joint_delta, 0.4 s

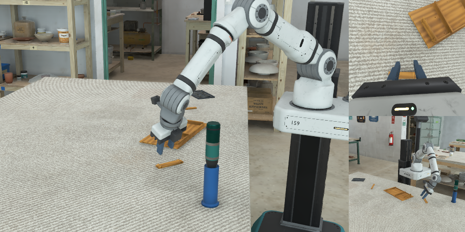R joints 33 56 80 -33 60 104, 503 -414 810, -40 -30 -87, -85 47 23, 36. Torso joints 480. Base. Camera 1741 105 1335, -89 -35 -30, -37 93 1

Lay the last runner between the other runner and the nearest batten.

R517456568547370191500 B500500500
